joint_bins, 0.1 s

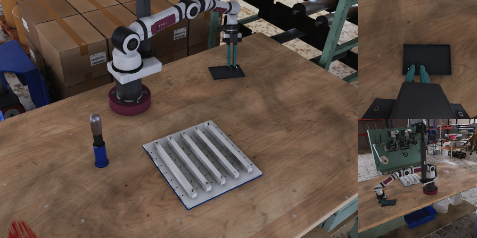R joints -96 77 35 -50 99 99, 25 521 28, 36 -19 -91, -46 -89 0, 13. Camera 1101 -553 968, -61 45 -65, 57 82 3

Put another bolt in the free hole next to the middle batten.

128 128 130 129 126 130 41
